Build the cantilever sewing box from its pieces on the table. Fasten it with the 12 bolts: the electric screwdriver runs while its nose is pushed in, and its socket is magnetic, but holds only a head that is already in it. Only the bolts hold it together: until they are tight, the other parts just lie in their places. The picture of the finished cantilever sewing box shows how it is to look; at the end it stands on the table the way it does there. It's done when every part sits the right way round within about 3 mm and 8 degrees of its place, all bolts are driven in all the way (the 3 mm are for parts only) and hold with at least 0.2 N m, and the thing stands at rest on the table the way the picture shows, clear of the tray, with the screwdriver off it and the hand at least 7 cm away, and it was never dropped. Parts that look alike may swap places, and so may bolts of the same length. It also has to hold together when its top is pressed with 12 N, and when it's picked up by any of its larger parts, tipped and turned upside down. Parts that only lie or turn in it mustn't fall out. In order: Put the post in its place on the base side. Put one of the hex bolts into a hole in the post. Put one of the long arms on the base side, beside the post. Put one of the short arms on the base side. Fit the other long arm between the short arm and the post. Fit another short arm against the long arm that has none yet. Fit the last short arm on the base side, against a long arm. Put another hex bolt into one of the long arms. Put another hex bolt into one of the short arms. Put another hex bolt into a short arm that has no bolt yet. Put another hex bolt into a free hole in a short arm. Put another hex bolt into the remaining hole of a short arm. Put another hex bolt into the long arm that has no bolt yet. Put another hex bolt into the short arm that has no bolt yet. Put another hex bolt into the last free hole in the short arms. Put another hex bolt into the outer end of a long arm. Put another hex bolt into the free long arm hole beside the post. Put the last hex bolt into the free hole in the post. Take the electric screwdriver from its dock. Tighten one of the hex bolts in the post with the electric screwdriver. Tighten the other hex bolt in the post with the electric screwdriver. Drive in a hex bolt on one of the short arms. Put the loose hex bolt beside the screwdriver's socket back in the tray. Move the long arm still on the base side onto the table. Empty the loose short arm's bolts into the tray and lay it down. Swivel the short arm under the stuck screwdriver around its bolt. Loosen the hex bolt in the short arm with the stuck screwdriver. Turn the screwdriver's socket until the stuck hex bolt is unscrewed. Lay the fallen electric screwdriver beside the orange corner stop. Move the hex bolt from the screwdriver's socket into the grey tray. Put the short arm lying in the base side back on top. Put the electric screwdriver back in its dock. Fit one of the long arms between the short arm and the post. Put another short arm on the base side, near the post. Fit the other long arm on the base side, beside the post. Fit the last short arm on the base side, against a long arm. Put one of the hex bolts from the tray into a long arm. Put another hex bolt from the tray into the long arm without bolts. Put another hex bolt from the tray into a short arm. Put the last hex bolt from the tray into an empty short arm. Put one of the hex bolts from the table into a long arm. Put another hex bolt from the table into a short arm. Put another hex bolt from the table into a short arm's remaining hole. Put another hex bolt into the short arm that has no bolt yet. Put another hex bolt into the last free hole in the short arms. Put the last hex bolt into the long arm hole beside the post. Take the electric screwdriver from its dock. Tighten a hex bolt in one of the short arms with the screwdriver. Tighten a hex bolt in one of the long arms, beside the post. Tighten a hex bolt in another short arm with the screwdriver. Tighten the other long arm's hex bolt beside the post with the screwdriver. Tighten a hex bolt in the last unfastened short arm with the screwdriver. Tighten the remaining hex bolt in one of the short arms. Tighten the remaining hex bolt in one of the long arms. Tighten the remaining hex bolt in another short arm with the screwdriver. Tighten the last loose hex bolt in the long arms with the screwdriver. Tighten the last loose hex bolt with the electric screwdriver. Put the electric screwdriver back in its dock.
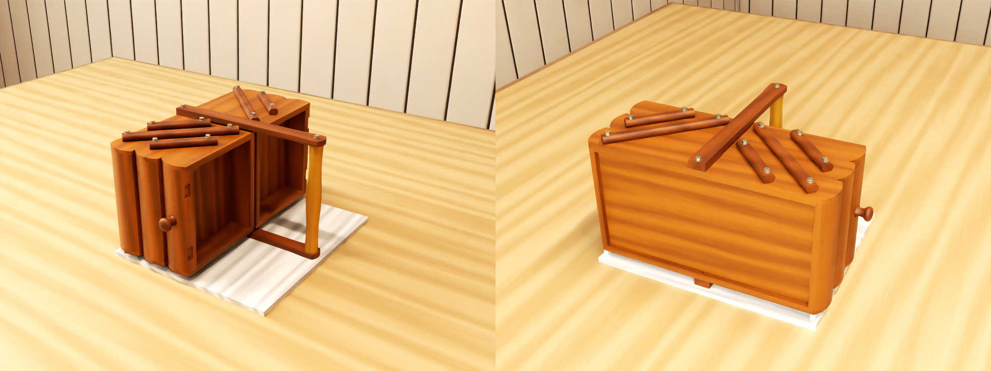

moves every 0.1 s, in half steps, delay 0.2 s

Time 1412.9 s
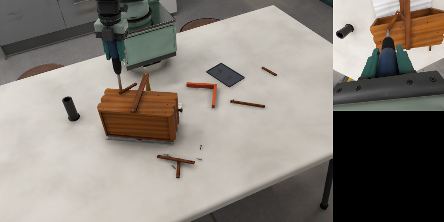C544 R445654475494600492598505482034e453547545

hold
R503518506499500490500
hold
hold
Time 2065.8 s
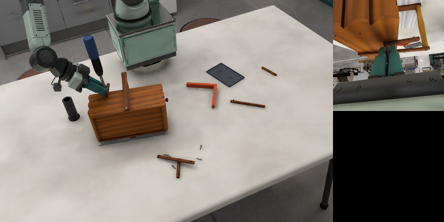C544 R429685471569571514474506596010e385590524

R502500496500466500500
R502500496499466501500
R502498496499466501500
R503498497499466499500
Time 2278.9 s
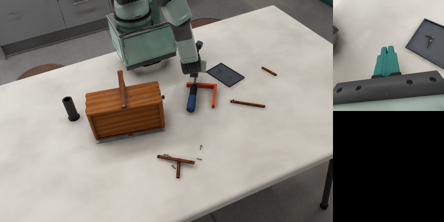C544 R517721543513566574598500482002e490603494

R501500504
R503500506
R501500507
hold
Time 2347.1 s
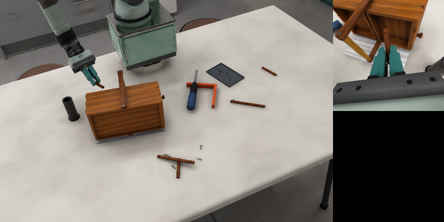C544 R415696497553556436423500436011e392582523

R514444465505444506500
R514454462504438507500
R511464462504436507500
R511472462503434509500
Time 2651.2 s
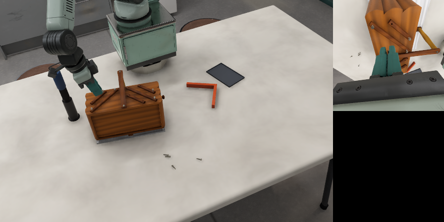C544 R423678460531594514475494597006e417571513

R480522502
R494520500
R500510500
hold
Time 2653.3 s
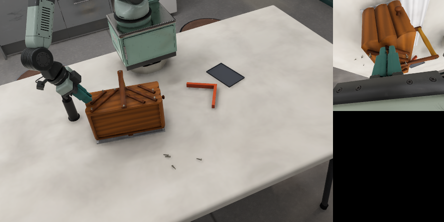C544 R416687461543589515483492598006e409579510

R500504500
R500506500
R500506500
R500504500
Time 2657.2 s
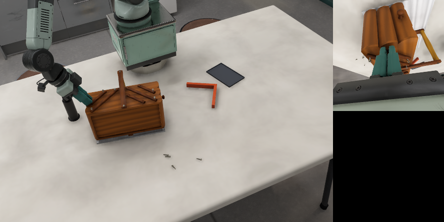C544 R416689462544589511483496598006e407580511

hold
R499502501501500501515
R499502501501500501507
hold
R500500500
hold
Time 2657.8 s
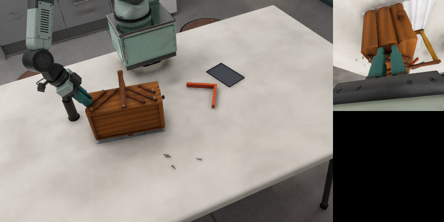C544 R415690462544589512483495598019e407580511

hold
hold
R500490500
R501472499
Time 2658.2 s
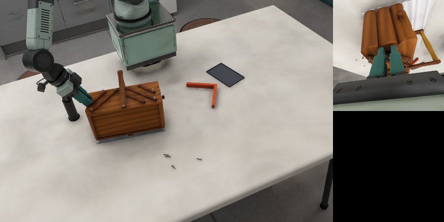C544 R415690462544589512483495598013e407580510

R522460488498508504500
R549454473498520510540
R571464461498530513540
R585478453498536516540
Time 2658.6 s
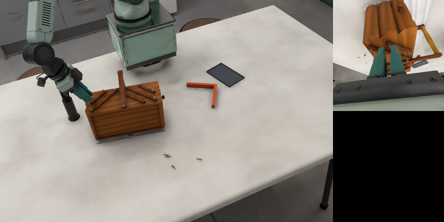C544 R420682459541591508490496599017e412574513

R591492451501538516539
R588500451501538516500
R589504452501538516500
R589508452502538517500
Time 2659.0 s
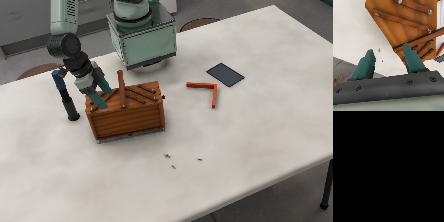C544 R440679449531595498518496598070e428569510

R585520456504538516500
R583536458505536514500
R578550460505532514500
R569562466504530513500
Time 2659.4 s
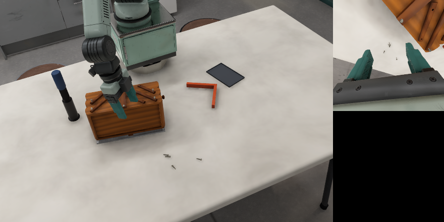C544 R459684439518598494546497589070e448572503

R566568468505528511500
R565570470507528510500
R568572470505528509500
R565570472505526509500
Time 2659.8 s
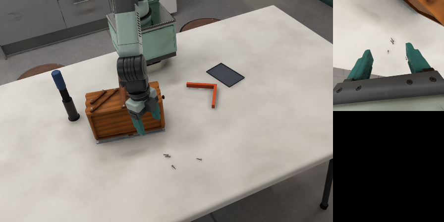C544 R474698432508600496564498577070e465585494

R556560478505522509500
R547552480504520507500
R530538485501514504500
R517530492501506501500
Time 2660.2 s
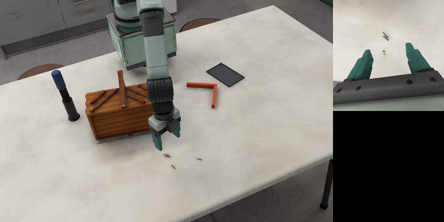C544 R487712427501600499577500564070e478601489

R506518497
hold
hold
hold
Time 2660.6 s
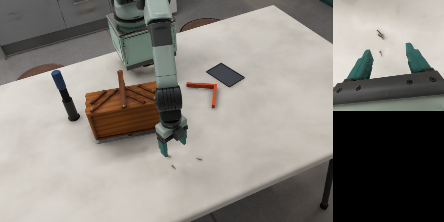C544 R489716426500600500579500562070e480606488

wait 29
R499502499499496499500
R499504499497486497464
R499506499496474496500
R499508499493462493500
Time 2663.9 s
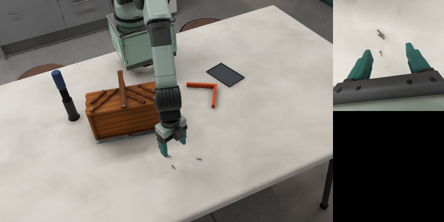C544 R489717426501600499576500565070e479605488

R496510498490454490500
R497510500492450488500
R497510500493448487500
R497510500493450487500
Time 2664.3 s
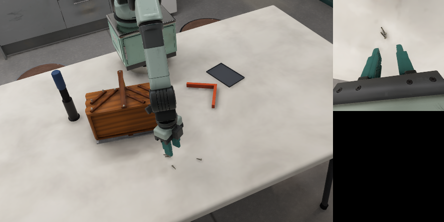C544 R488719426509599495550500586034e471604486

R499510501495460489500
R499510501497466491500
R499512501499478493500
R499516501500490497500
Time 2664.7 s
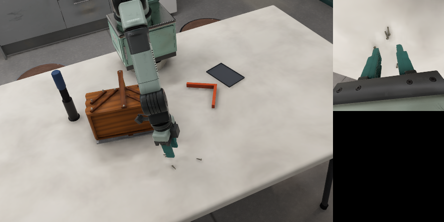C544 R488721426519598496520500598034e461606483

R500514500
hold
hold
hold
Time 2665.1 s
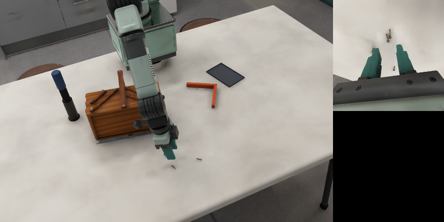C544 R488723426520598497516500599034e459608482

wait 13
R499504501500500500480
R500512503500498500500
R500518503500496500500
R501518501
R501516501
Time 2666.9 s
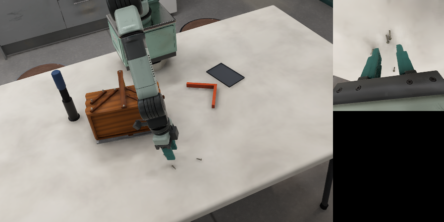C544 R488725426520598497515500599026e459609482

R500512500
R500510500
R500508500
R500506500
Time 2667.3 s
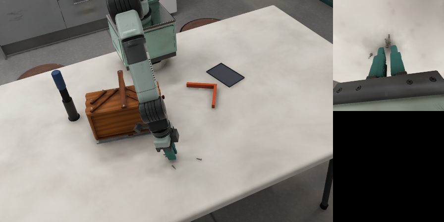C544 R488728426520598497514500599014e459612481

hold
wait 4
R500502500500498500486
hold
hold
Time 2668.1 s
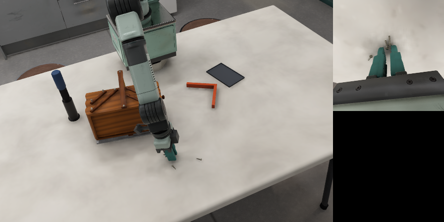C544 R488729426520598497514500599014e459612481

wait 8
R500500500
R500492500
R500482500
R508476503500492500500
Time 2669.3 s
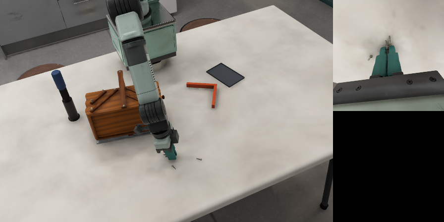C544 R488729426520598497513500599006e459612481

R518474511500480500500
R529474519500462500500
R542476527501446499500
R548482531501436499500
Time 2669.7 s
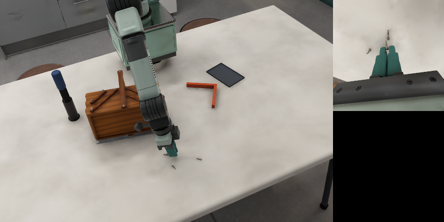C544 R490724428520598499503500600006e459608483

R548488531500434500500
R548496531500432500500
R548502531500434500500
R548510531500434500500
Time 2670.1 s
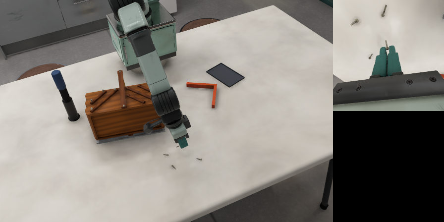C544 R500720435519598509456500590006e462608483

R546516528500436500500
R535520522500448500500
R530522521500458500500
R521520513500472500500
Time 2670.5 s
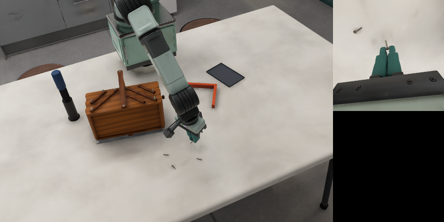C544 R510723441512598517419500558006e468613482

R511518506500488500500
R503512500500496500500
R500506500
hold
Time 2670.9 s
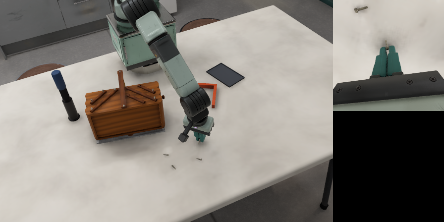C544 R514727444509598519410500543006e471617482

hold
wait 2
R500502500
R500506500
R500506500
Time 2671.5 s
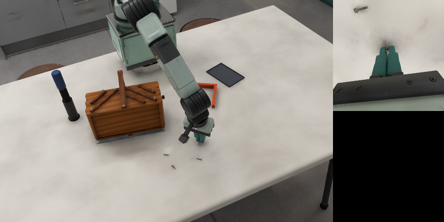C544 R514728444509598519410500543006e471617482

R500506500
R500506500
R500506500
R500506500
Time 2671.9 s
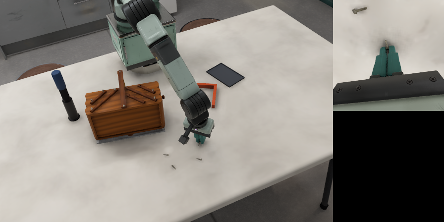C544 R514729444509598519410500543006e471618482

R500500500
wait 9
R500500500500500500514
R500500500500500500508
hold
hold
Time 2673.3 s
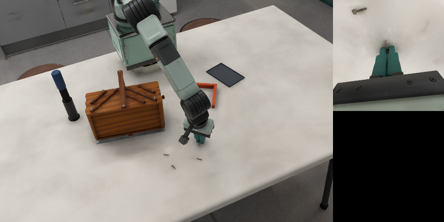C544 R514729444509598519410500543006e471619482

R500494500
R500480500496500501500
R500468497487500507514
R497466494470502517500
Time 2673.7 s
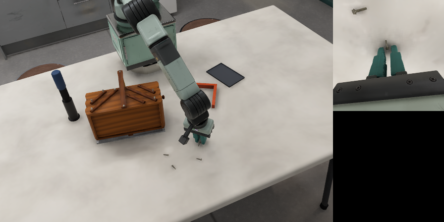C544 R514728444509598519410500543014e471616482

R495474491452504525500
R496480490442502529500
R495484489441502531500
R495486489441504531500e659494609
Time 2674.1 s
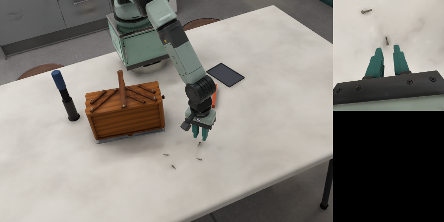C544 R513722443495600492411499545028e488601493

R495488491441504531500e659530620
R496490493439502532500e660572636
R499490493442502532500
R500494494452502525500
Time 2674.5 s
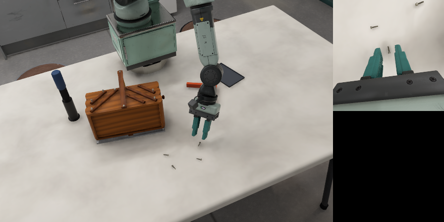C544 R512720441474583451412500547028e521606519

R502502496464502520500
R500514497478502512500
R500520500
R500514500
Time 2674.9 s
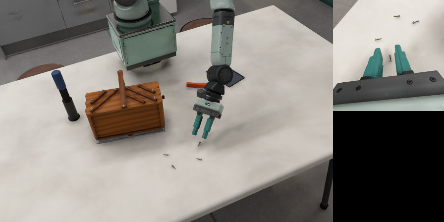C544 R512719439461559429413500548028e535626536

hold
hold
hold
hold
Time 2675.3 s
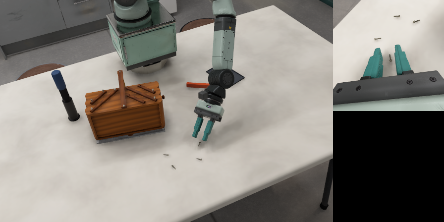C544 R512722440460557428413500548028e536628537

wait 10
R500502500500500500485
R501508501500504500500
R503516503500508500500
R501518501500506500500
R501518501
R501514501500502500500
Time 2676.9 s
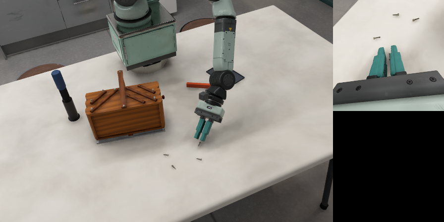C544 R512724440458557429414500551013e535628535

R499510501
R500508500
R500506500
hold
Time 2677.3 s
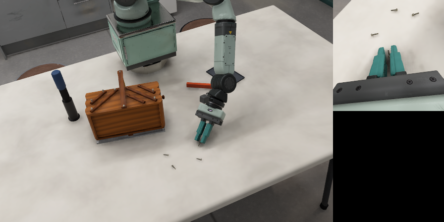C544 R512727440457557430415500553013e535631534

hold
hold
hold
hold
R500504500500500500487
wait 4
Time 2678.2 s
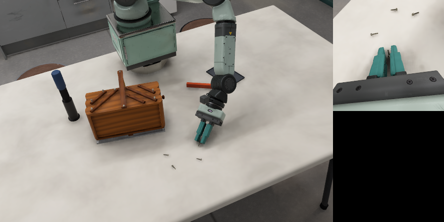C544 R512727440457557430415500553008e535631534

hold
hold
hold
hold
hold
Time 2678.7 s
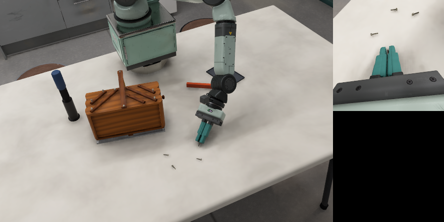C544 R512727440457557430415500553006e535631534

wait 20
R500498500
R499484501501500499500
R493462504504504496500
R478442518512514492500
R464428528519524488500
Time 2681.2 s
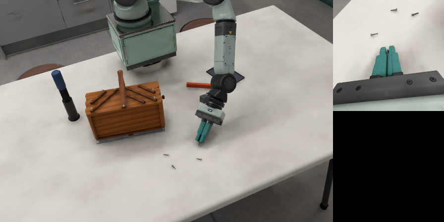C544 R512725440457558431415500553006e534626534

R456422532523530484500
R454418535526534481500
R452416537526534478500
R455416537525534477500
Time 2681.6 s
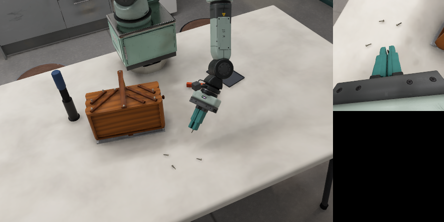C544 R504709446453571448426500568006e521598524

R455414537522534477500
R452416539523534475500
R451424541524538470500
R448430544522542465500
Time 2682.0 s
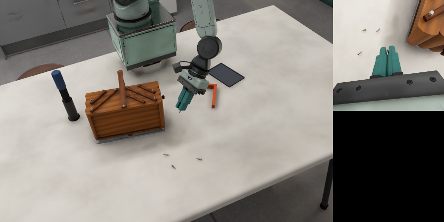C544 R494690454457586473445498583006e498575519

R446450545521544461500
R443466545518548455500
R445484543514548454500
R446496542511546454500
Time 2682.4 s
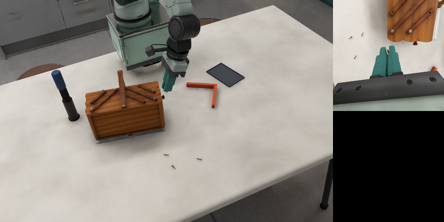C544 R484678462474596496469496595006e479564519

R443502542507546452500
R443506542503546451500
R441510542499546452500
R445514541496542457500
